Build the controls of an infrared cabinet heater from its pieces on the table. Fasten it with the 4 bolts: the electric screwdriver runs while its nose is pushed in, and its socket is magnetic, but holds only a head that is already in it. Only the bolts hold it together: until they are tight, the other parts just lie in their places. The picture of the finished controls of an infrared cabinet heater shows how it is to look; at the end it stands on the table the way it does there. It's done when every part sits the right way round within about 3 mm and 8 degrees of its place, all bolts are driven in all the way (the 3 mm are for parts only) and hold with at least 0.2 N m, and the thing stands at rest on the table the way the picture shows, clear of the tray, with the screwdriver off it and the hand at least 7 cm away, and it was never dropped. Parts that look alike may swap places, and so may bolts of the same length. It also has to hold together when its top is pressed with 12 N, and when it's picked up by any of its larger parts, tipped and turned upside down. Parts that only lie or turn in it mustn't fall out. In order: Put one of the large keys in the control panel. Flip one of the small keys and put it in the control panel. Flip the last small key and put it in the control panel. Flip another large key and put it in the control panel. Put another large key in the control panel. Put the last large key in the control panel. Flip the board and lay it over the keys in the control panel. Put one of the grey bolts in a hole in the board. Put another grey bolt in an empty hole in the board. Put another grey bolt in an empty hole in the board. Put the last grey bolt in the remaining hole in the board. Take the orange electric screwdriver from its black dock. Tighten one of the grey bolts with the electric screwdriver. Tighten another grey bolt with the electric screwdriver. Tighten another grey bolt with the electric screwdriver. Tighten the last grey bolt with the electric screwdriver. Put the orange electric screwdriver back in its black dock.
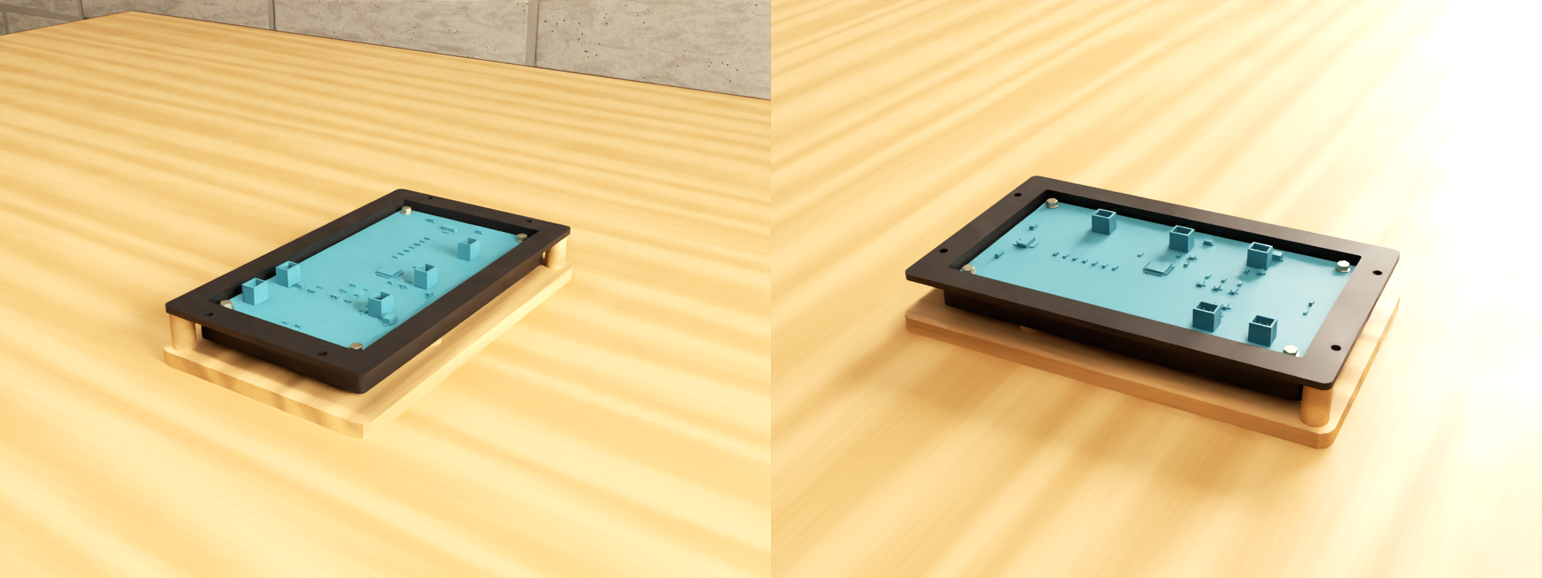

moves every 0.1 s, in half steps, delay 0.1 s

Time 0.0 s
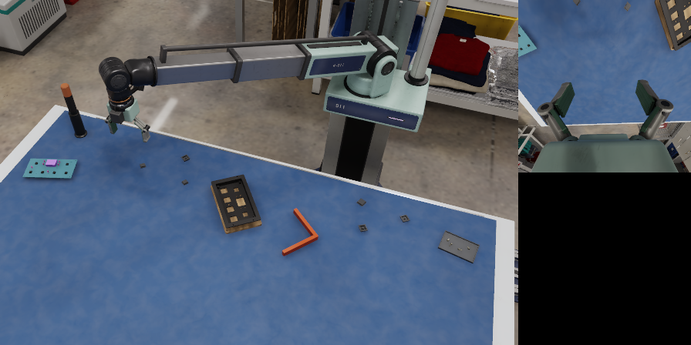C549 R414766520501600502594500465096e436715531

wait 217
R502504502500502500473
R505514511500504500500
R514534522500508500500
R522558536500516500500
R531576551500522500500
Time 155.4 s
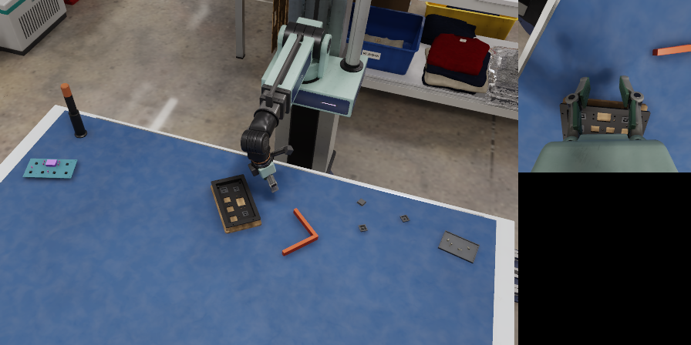C549 R524828526527595514540502408049e516771543

R639508480516484465500
R639506480517484468500
R639502482517484468500
R638502484519484468500
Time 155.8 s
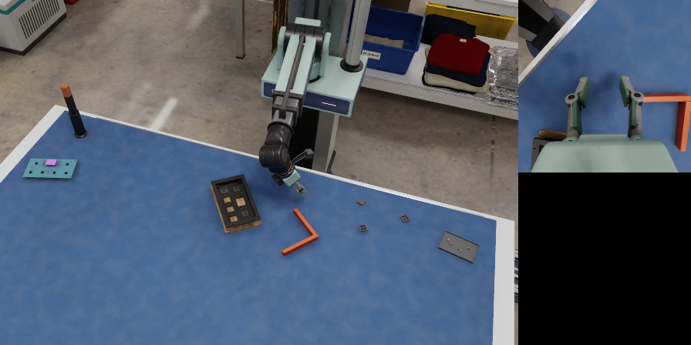C549 R547828522542587526549502413049e527775534

R636502486519484468500
R636504486519484468500
R634506485521484470500
R634512483521484470500
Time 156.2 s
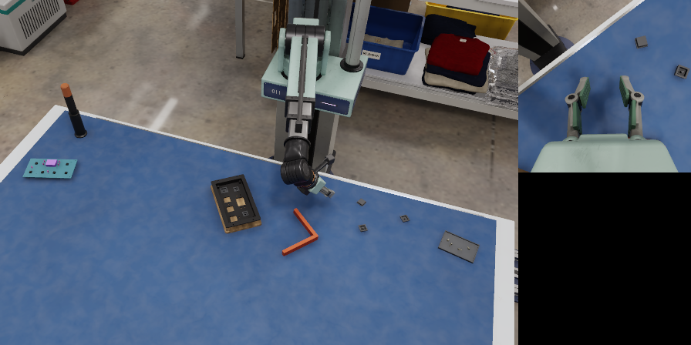C549 R566829520552577538556502418049e540781524

R630518483521486472500
R618526484521488474500
R600528486518490478500
R571526489514492483500
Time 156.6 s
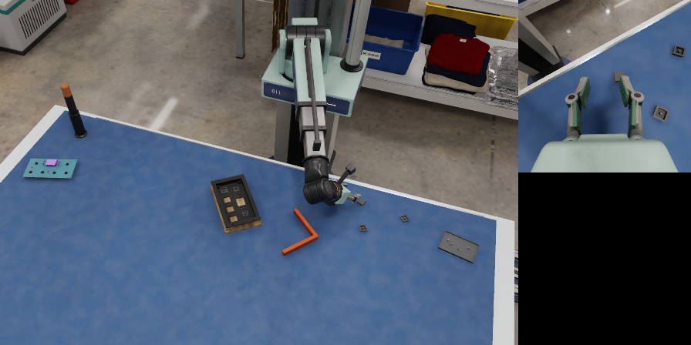C549 R590832517559561552565502424049e554790514

R545520494
R522512498505498494500
hold
hold
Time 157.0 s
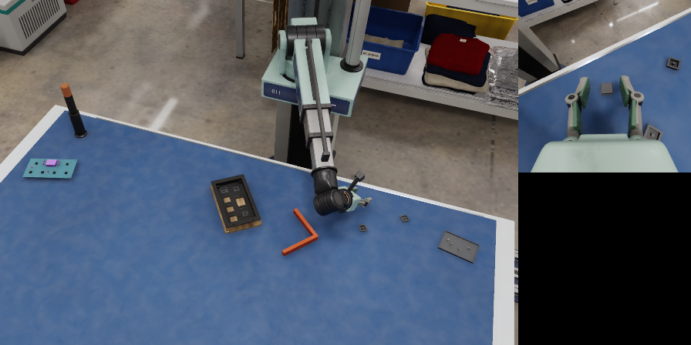C549 R598835516561555557567502426049e561796509

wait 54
R500500500500500500484
R504510500500496500500
R508524501500490500500
R508530501502488500500
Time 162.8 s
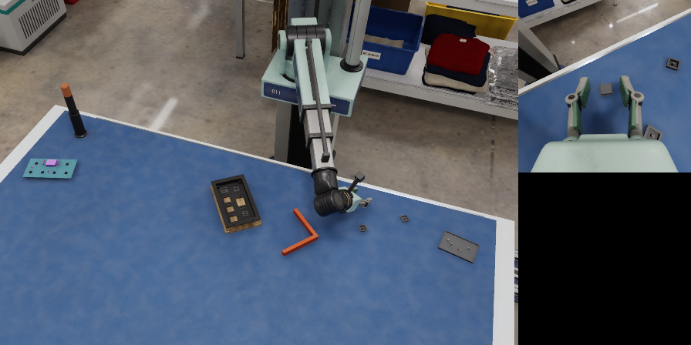C549 R598835516562554557567502426049e562797508

R506528501
R502520500
R500514500
hold
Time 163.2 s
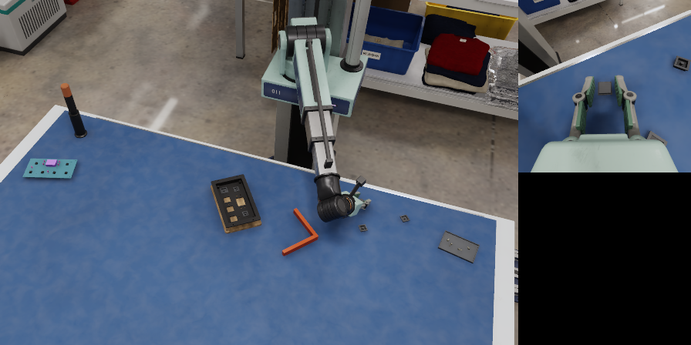C549 R599840516558554561571503430033e564802506

R500504500500500500481
hold
hold
hold
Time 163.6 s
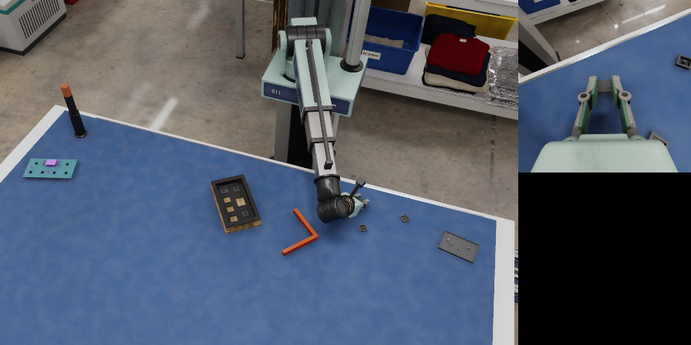C549 R599841516558554561571503430021e564802506

hold
hold
R500500500498500500490
hold
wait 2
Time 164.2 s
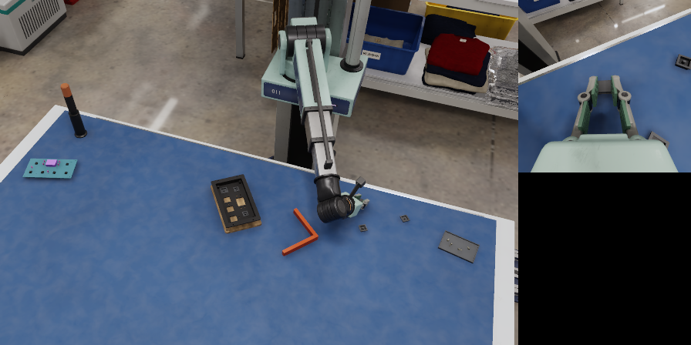C549 R599841516558554561571502430021e564802506

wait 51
R500494500500500502500
R500482502495500506500
R490466497489502511500
R471448487480506522500
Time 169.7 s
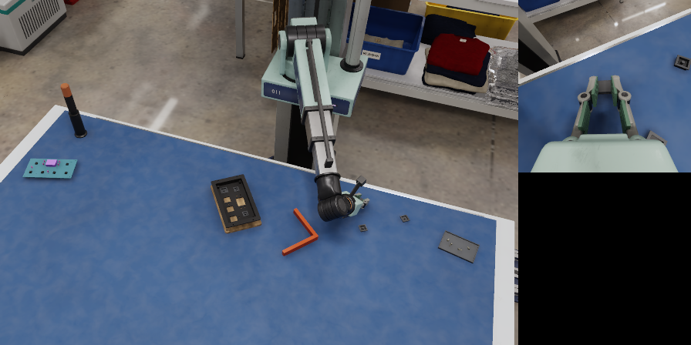C549 R599840516558555560571502430021e564801506

R444442474469512531500
R417448465462518540500
R400464460457520548500
R388480454457522552500
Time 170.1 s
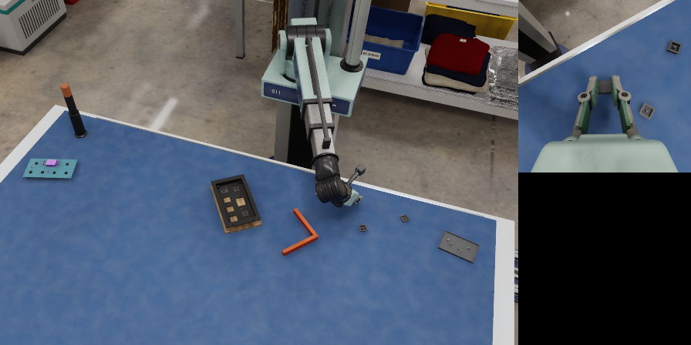C549 R589830512549575545565502424021e561785511

R386490454456522554500
R384492456458522556500
R386492456460522558500
R388492454462522560500
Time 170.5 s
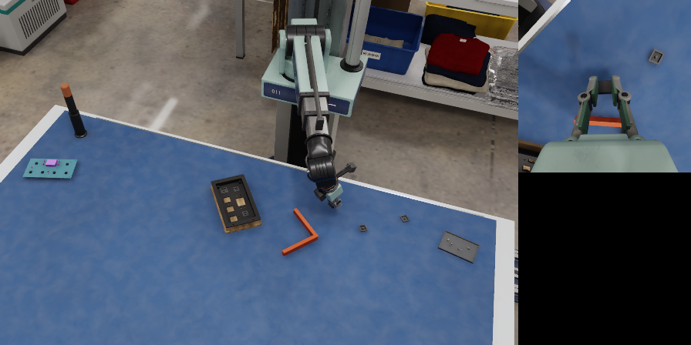C549 R570828505526595519555502416021e556773519

R390494451464522561500
R391500449466522561500
R391508449467522563500
R391514447469522563500
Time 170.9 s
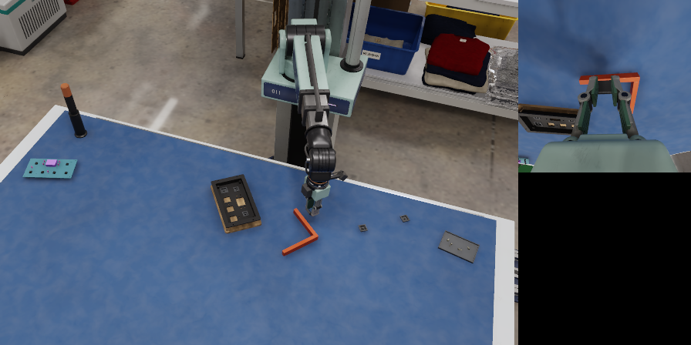C549 R552828497493600498543501410021e555769524

R395522449471522563500
R403534450476520560500
R418546457481518550500
R439552468486512537500
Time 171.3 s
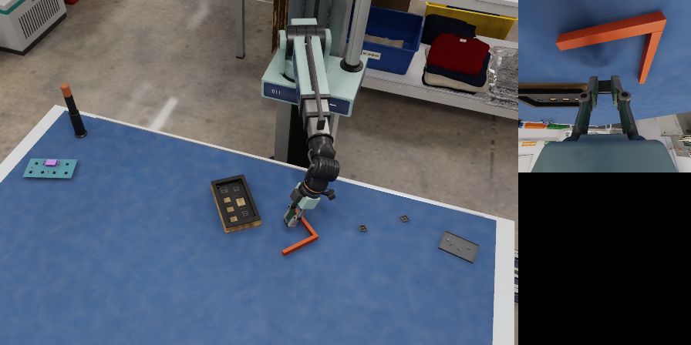C549 R534832489458590487531500405021e557776522

R462550478492508523500
R481540488
R492530495
hold
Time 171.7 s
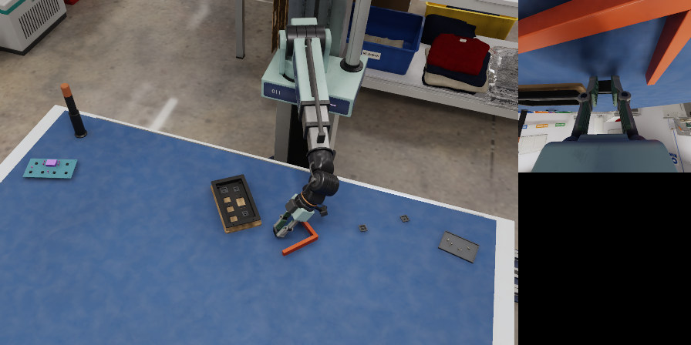C549 R528840485446583485526499404021e558787519

R498508500500500500515
R500502500500500500512
hold
R500500500
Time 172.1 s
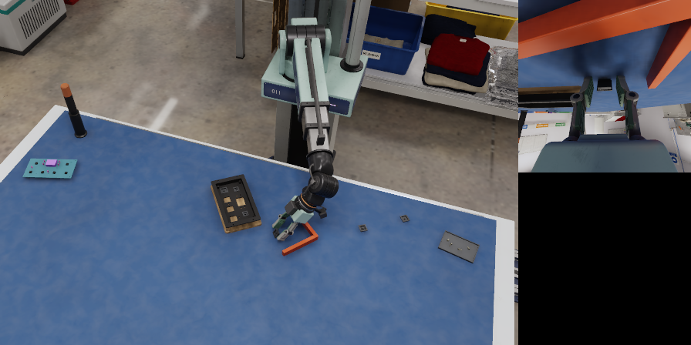C549 R528841485446583485526499403036e558789519

hold
hold
R498498500500500498500
R496492500503500494500
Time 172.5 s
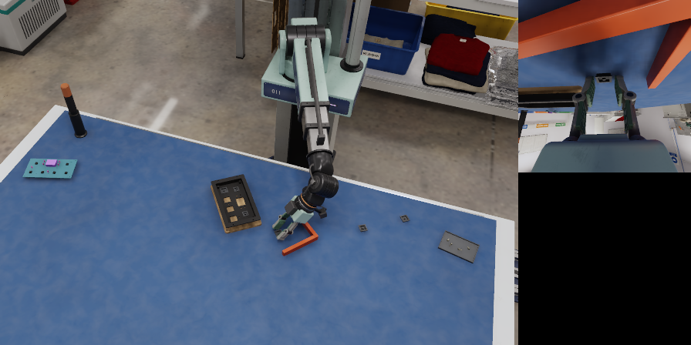C549 R528841485446583485526499403033e558789519

R494486501506500482500
R494484501509500467500
R494486499515500453500
R494490497518500444500
